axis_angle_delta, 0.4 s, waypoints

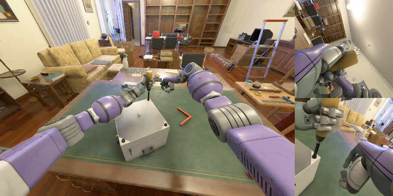R 694 -36 248, -1 21 -98, 73 67 14, 2, tips 18 35 106, 18 59 108, 6 44 74, -10 41 66. L 664 14 363, 8 -93 35, -99 -10 -2, 0, tips 67 -95 79, 21 -32 78, 5 -27 63, -11 -27 54. Base. Head 7 39. Camera 145 11 623, 78 10 -62, 13 -99 0

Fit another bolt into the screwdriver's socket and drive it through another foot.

right position: 0.1 0.0 -0.1; rotation: 0.20 -0.97 -0.12 0.9; gripper: 0.1; thumb: 0.0 0.0 0.0; index: 0.1 0.0 -0.1; middle: 0.0 0.0 0.0; ring: 0.0 0.0 0.0
left position: 0.0 0.0 -0.4; rotation: -0.56 -0.83 0.06 0.6; thumb: -0.2 -0.1 0.1; index: 0.0 0.0 -0.6; middle: 0.0 -0.2 -0.2; ring: 0.0 -0.2 -0.4
base: 0.0 0.0 0.0
head: -0.1 0.1
